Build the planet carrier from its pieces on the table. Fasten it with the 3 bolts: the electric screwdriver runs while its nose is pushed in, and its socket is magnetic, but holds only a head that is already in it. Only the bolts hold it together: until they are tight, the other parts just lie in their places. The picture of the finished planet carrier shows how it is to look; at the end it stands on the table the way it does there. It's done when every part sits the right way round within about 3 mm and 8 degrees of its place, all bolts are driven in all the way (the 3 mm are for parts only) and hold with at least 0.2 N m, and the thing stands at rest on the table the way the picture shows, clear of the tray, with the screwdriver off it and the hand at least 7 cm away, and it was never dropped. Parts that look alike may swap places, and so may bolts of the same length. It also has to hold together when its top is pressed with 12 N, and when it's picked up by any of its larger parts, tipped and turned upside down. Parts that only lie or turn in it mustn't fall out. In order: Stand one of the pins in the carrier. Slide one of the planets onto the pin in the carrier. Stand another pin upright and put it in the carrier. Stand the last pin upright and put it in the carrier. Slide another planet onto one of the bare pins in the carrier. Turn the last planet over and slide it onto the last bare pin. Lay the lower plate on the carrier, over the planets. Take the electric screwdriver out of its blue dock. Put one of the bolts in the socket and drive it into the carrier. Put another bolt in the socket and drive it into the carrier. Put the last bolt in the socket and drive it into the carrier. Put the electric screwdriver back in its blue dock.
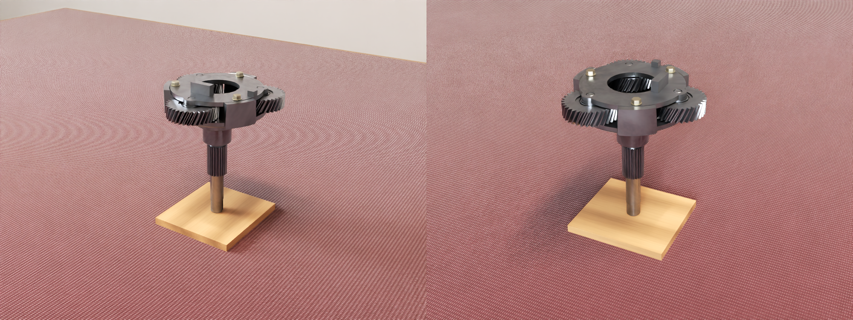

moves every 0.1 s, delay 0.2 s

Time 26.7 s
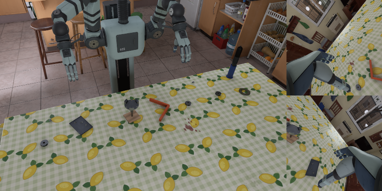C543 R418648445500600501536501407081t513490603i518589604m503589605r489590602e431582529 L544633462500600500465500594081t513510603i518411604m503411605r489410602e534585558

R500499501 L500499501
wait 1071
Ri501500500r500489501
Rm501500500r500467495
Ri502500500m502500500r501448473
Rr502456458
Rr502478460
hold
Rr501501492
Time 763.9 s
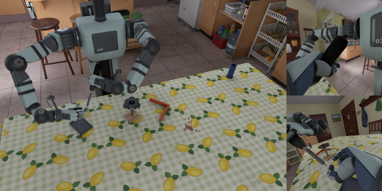C543 R423698432554536576584485448008t514525590i515554591m505537562r492534555e351637449 L434674469469553579591540509000t513453599i519456604m503457603r490458603e510630478

hold
R502498501 Lt509489494i498511495m501502499
R506498499499499501500 Lt510481486i497517491m501505497r500501499
R513497497498498503500 Lt510480485i497518491
R523495492496497505500 L501498501r500502499
R532494488495496506500 L502497500500499500500r501503499
R538493486494496506500 L506495498501498500500
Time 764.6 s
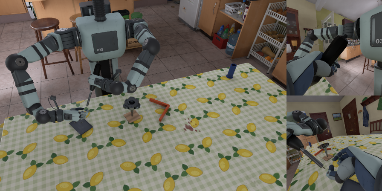C543 R429697430550541576586487450008t514525590i515554591m505537562r492534555e356635446 L434674469469553579591540509000t513451597i519457604m504458603r490459602e510630478

R542492487494497506500 L511491496503497500500
R544492488495497506500 L518484491506495500500r500501500
R545491489496497505500 L524478486509492500500i498517491
R544492491497498504500 L531475483511491500500
R544493492498499503500 L535474482512490500500r500499500
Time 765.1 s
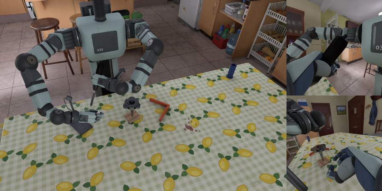C543 R450694422540552575590492457008t514525590i515554591m505537562r492534555e373631440 L441667465462546581590539520000t513451597i518457604m504458603r490460602e518632480

R545494493499499503500 L536475483512490500500
R546494495500499502500 L536476484512491500500
R546493498502500501500 L537478486512491500500r500502499
R545493501504500501500 L538479488512491500500
R541494503505500501500 L540480488512491500500
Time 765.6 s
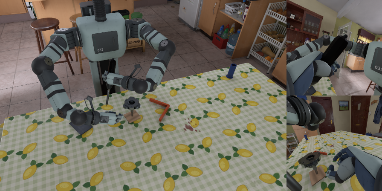C543 R475691419536554576591496460008t514525590i515554591m505537562r492534555e391635438 L460654455448526581584531544000t512451597i518457604m503458603r490459602e533638489

R535495504506500500500 L540482488512492500500t511482486
R525496503505501499500 L539485490512492500500
R515497502503501499500 L534489493510493500500
R506497502 L523497496507495500500
R500498503500500500500 L513506498504497500500
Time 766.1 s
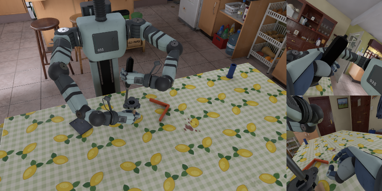C543 R491688420536547581591500459008t514525590i515554591m505537562r492534555e404642439 L481646449436508576576520562000t512451597i518457604m503458603r490460601e544644498

L505512499t512482487
R498499501 L500513500
L498510501
L498506502
L499503503499500499500t512481486
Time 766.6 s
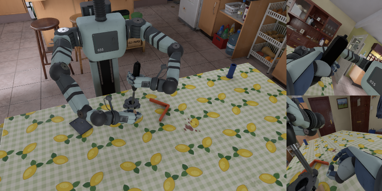C543 R492688420536547581591500459008t514525590i515554591m505537562r492534555e404642439 L485651448434505575574518565000t512451597i518457604m503458603r490460601e544648499

L499500502
hold
hold
hold
hold
hold
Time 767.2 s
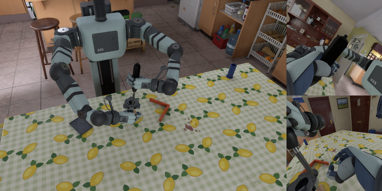C543 R492688420536547581591500459008t514525590i515554591m505537562r492534555e404642439 L485652448434505575574518565000t512451597i518457604m503458603r490460601e544648499

Lt513481486
Lr500500501
hold
hold
Lr500499500
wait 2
Lr500503499
Lr500504498
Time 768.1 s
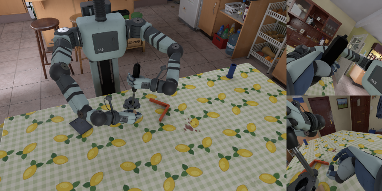C543 R492688420536547581591500459008t514525590i515554591m505537562r492534555e404642439 L485652448434505575574518565000t512451597i518457604m503458603r490458603e544648499

Lr500503499
Lr500499500
Li499518490
hold
Li499517491r501503499
hold
Lr500502499
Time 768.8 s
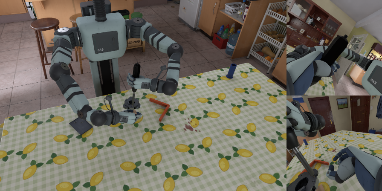C543 R492688420536547581591500459008t514525590i515554591m505537562r492534555e404642439 L485652448434505575574518565000t512451597i518457603m503458603r490459602e544648499

hold
Lr500499500
hold
hold
hold
hold
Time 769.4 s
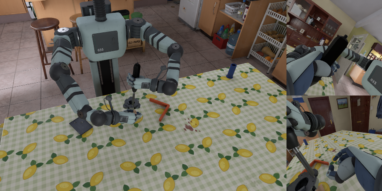C543 R492688420536547581591500459008t514525590i515554591m505537562r492534555e404642439 L485652448434505575574518565000t512451597i518457603m503458603r490459602e544648499

hold
hold
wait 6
Lt514482486
hold
hold
